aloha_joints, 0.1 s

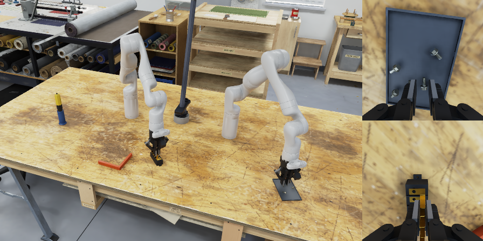R joints 33 44 -13 86 11 51 -5, 467 15 83, 0 1 -100, 70 -72 0, 7. L joints -39 43 4 96 1 41 12, 423 672 48, -3 5 -100, 49 -87 -6, 16. Camera 1671 512 1078, -81 -25 -53, -31 95 3
[-0.674, 0.753, 0.075, 1.672, 0.013, 0.707, 0.207, 0.19, 0.573, 0.774, -0.219, 1.496, 0.197, 0.888, -0.081, 0.08]

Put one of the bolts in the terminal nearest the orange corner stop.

[-0.621, 0.766, 0.117, 1.703, 0.029, 0.658, 0.141, 0.19, 0.573, 0.774, -0.219, 1.496, 0.197, 0.887, -0.081, 0.00]
